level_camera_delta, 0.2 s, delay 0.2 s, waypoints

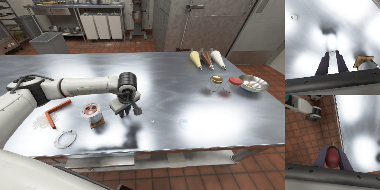R 447 232 103, -1 100 0, 29 0 96, 36. L -98 480 337, -18 96 20, -73 0 -68, 24. Base. Head 18 45. Camera 496, 0 71 71, 100 0 0

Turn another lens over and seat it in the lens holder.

R500499500501499500490 L500488499500501500500 B500500500
